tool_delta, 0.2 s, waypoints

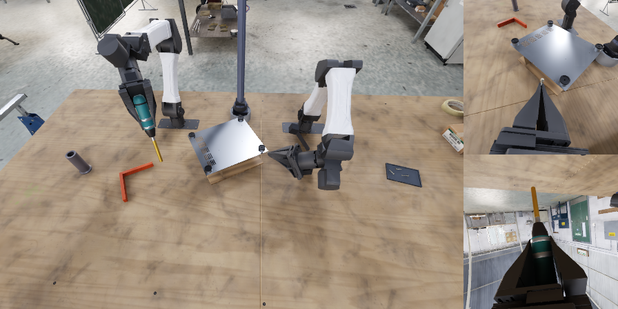R -262 429 463, 37 38 -84, 90 6 43, 33. L 114 576 458, -80 53 28, 42 17 89, 2. Camera 719, -3 78 62, 100 4 0

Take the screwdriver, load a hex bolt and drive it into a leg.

R493534511488495492490 L511498508498502497498
